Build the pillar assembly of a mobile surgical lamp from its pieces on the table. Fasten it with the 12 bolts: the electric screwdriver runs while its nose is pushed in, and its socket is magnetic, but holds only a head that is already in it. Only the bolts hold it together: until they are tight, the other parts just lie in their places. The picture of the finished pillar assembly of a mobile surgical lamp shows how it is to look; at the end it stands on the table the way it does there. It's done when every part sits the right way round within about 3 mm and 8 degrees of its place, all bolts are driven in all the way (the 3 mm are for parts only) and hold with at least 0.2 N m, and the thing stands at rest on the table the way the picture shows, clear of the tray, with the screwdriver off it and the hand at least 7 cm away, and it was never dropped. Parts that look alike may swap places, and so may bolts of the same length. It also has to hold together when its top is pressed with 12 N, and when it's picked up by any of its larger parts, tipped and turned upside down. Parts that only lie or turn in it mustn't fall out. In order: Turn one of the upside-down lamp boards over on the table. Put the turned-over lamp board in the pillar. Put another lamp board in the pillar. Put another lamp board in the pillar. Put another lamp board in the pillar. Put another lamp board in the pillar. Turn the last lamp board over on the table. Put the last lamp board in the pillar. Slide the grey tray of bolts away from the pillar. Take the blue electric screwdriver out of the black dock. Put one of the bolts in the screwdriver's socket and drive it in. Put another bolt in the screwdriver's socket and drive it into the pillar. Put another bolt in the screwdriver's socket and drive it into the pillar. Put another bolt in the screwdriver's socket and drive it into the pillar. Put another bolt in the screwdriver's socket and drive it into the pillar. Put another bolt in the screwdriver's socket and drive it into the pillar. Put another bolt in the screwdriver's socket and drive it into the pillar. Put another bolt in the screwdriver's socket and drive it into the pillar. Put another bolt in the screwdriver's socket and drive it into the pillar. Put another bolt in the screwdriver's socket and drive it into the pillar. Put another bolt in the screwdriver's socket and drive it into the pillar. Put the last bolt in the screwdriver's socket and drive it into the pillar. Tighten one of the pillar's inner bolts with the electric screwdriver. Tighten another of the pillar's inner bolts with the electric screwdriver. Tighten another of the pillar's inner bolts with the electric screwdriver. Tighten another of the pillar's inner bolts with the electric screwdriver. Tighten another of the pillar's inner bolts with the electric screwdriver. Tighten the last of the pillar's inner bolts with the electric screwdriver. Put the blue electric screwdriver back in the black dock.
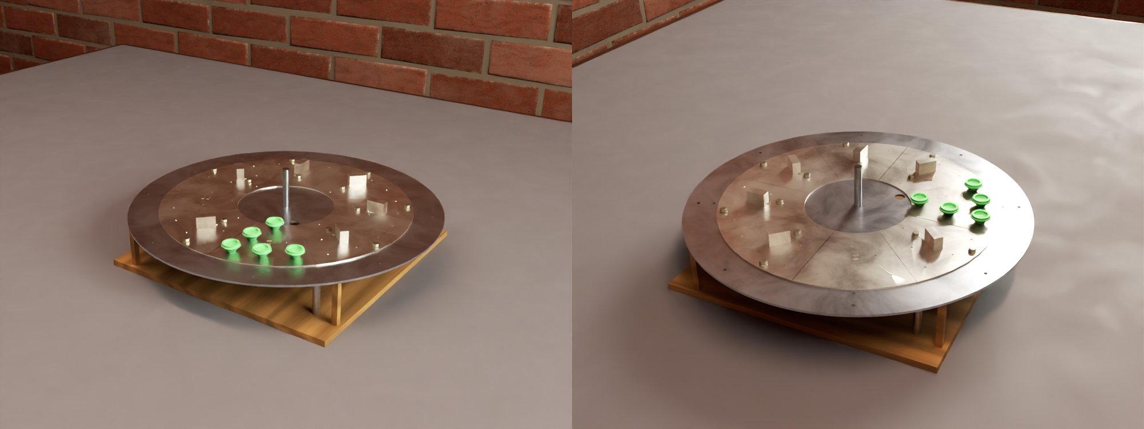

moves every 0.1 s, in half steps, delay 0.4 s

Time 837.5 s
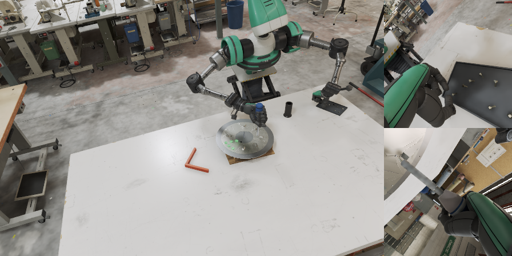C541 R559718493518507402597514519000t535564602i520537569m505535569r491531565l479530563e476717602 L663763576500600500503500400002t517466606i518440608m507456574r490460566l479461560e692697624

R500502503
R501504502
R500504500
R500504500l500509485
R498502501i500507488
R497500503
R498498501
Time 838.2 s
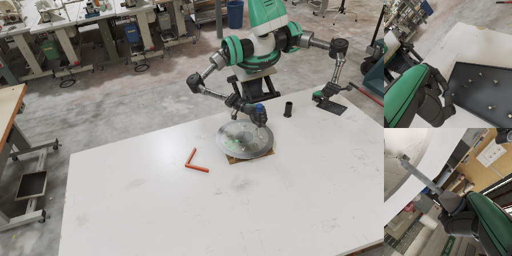C541 R559719494518507402597514519000t535564602i520537569m505535569r491531565l479530563e476717602 L663763576500600500503500400002t517466606i518440608m507456574r490460566l479461560e692697624

R500500500
R503500500i501507488r500509488
hold
hold
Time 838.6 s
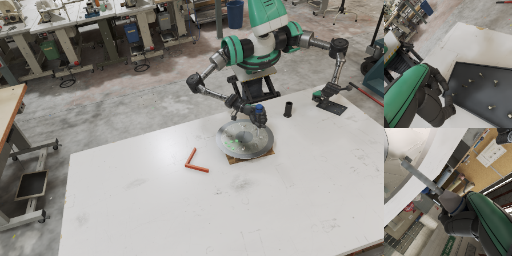C541 R558720494518507402597514519000t535564602i519537569m505535569r491531565l479530563e476717602 L663763576500600500503500400002t517466606i518440608m507456574r490460566l479461560e692697624

R500498503
Rl499509485
R498500501r499509488
R497500500
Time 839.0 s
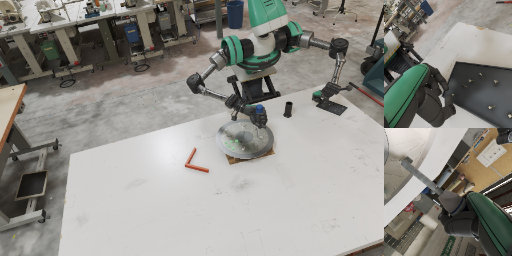C541 R559721494518507402597514519000t535564602i520537569m505535569r491531565l479530563e477718602 L663763576500600500503500400002t517466606i518440608m507456574r490460566l479461560e692697624

hold
hold
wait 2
Rm501508489
Ri502507488
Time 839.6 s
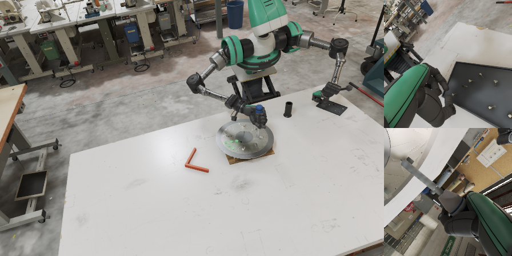C541 R559721493518507402597514519000t535564602i520537569m506535569r491531565l479530563e476718602 L663763576500600500503500400002t517466606i518440608m507456574r490460566l479461560e692697624

hold
Rr498509488
R500498503l500509485
R500500503i501507488m500508489
R500502500
Rm499508489
hold
Rl499509485
Rr499509488
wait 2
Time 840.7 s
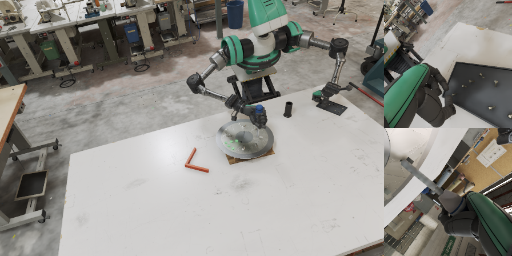C541 R559721493518508402597514519000t535564602i520537569m505535569r491531565l479530563e477718602 L663763576500600500503500400002t517466606i518440608m507456574r490460566l479461560e692697624

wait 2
Ri501507488
R498498501
R498496501
hold
R500496500l500509485
R500498500r500509488
R500500500
hold
R500502500m500508490
hold
Rr499509488
hold
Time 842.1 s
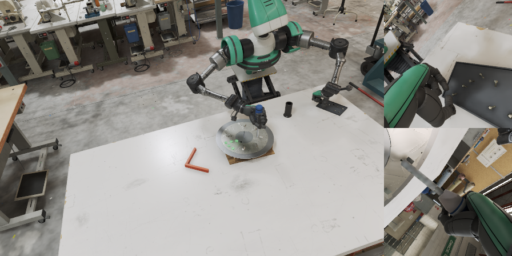C541 R558721493518508402597514519000t535564602i520537569m505535569r491531565l479530563e477718602 L663763576500600500503500400002t517466606i518440608m507456574r490460566l479461560e692697624

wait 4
R500500500
R500496500m501508489
Rl499509485
R501496502
R501498502m500508489r498509488
R501500502
R501502502i500507488
R501504502
hold
Rm500508489l500509485
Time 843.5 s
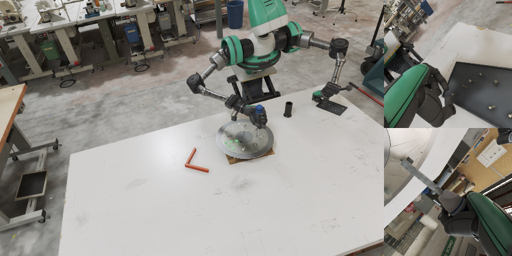C541 R559721493518508402597514519000t535564602i520537569m506535569r491531565l479530563e477718602 L663763576500600500503500400002t517466606i518440608m507456574r490460566l479461560e692697624

Ri501507488r499509488
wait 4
R500502500
R500498500r500509488
R500496500m499508489
hold
hold
R501498502i502507488
R501500502
R500502500m500508489r499509488l499509485
hold
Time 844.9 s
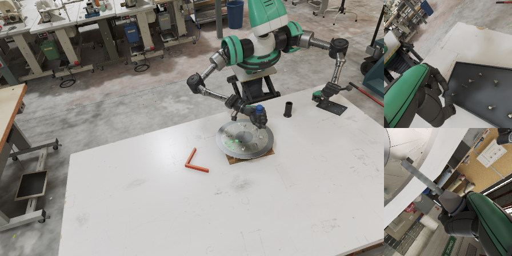C541 R559721493518508402597514519000t535564602i520537569m505535569r491531565l479530563e477718602 L663763576500600500503500400002t517466606i518440608m507456574r490460566l479461560e692697624

Ri501507488
hold
hold
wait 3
Rl500509485
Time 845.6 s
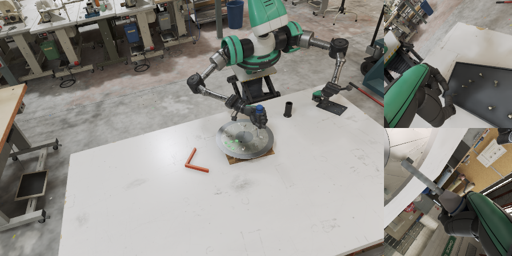C541 R559721493518508402597514519000t535564602i520537569m505535569r491531565l479530563e477718602 L663763576500600500503500400002t517466606i518440608m507456574r490460566l479461560e692697624

R500498500m500508488
R500496500
R498496501
Rr498509488
R498498501
hold
R500500500
R500500500
Rr499509488
hold
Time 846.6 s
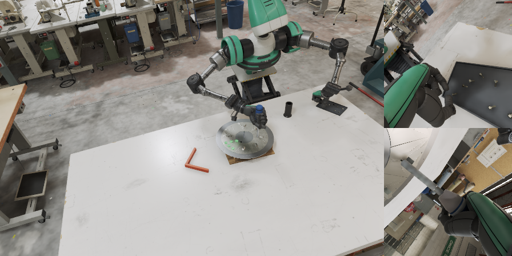C541 R559721493518508402597514519000t535564602i520537569m505535569r491531565l479530563e477718602 L663763576500600500503500400002t517466606i518440608m507456574r490460566l479461560e692697624

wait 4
R500502500l499509485
R500506500
R499510498
R500514497m501508489e501502502
R500514497i500507488
R500512500
Rm500508489r500509488
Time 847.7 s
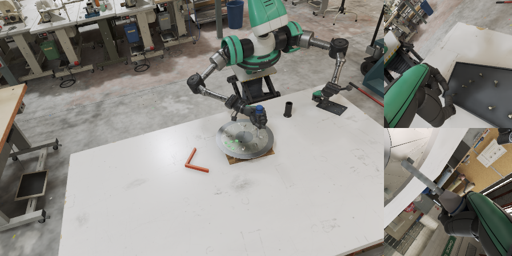C541 R559721493518508402597514519000t535564602i520537569m505535569r491531565l479530563e477718602 L663763576500600500503500400002t517466606i518440608m507456574r490460566l479461560e692697624

R502510499l500509485
Ri501507488
hold
hold
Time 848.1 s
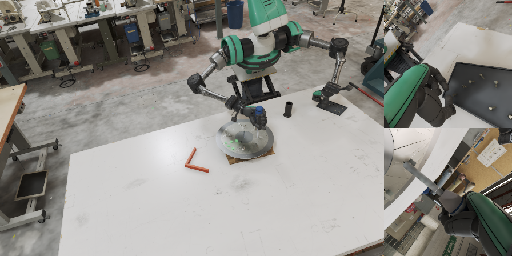C541 R559722493518509402597513519000t535564602i519537569m506535569r491531565l479530563e477718602 L663763577500600500503500400002t517466606i518440608m507456574r490460566l479461560e692696624

hold
Rr499509488
hold
hold
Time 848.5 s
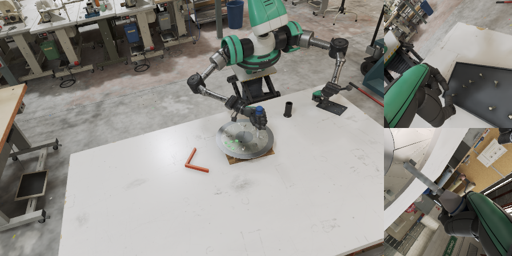C541 R559723493518509402597514519000t535564602i520537569m506535569r491531565l479530563e477718602 L663763577500600500503500400002t517466606i518440608m507456574r490460566l479461560e692696624

R501502502
R500496503
R501496502i502507488
Rm499508489
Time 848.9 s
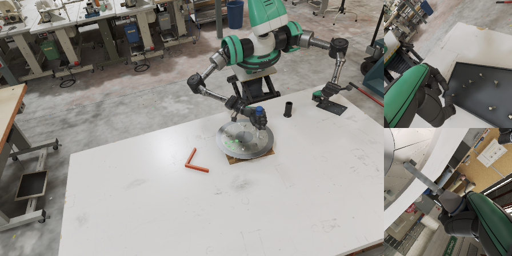C541 R559723493518509402597514519000t535564602i520537569m506535569r491531565l479530563e477718602 L663763577500600500503500400002t517466606i518440608m507456574r490460566l479461560e692696624

hold
hold
Rm500508489
hold
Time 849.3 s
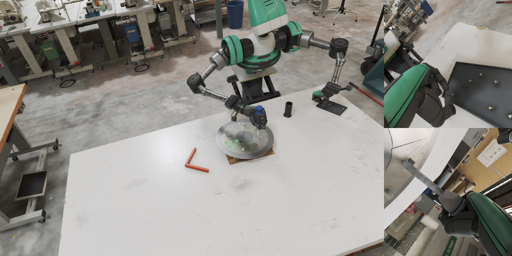C541 R559722493518509402597514519000t535564603i520537569m506535569r491531565l479530563e477718602 L663763576500600500503500400002t517466606i518440608m507456574r490460566l479461560e692696624

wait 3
R504500502498500504500i501507489
R515500506497498515500
R529500510493498526500r498509488
R535502510493500532500
R533502509494500531500
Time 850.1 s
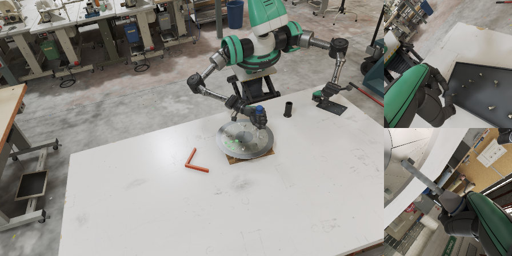C541 R559722493518508402597514519000t535564603i520537569m505535569r491531565l479530563e477718602 L663763576500600500503500400002t517466606i518440608m507456574r490460566l479461560e692696624

R522502505497500521500
R511498504499500511500r499509488
R504494502
R498488501502500499500
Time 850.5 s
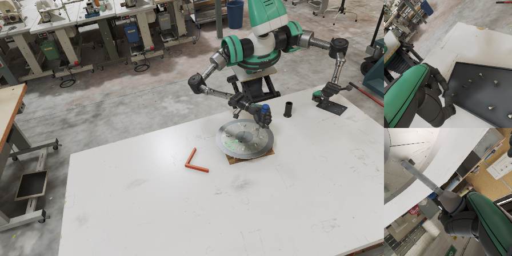C541 R565722494517507402592533519000t535564603i520537569m505535569r490531565l479530563e479717599 L663763576500600500503500400002t517466606i518440608m507456574r490460566l479461560e692696624

R484478500504500486500
R472472497505500475500
R464476494507500468500
R466478494506500469500i500507488e477482516
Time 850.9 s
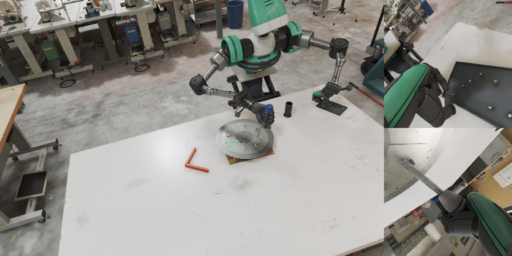C541 R567722495517507402590540518000t535564603i520537569m505535569r491531565l479530563e481718597 L663763576500600500503500400002t517466606i518440608m507456574r490460566l479461560e692696624

R479486497503500482500
Rr499509488
Rl499509485
hold
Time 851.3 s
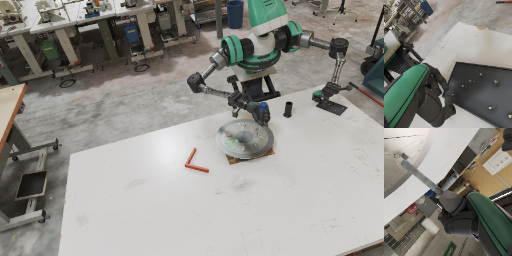C541 R561717494518508402596522519000t535564603i520537569m505535569r491531565l479530563e478716600 L663763576500600500503500400002t517466606i518440608m507456574r490460566l479461560e692696624

R498498501i501507488
hold
hold
hold
hold
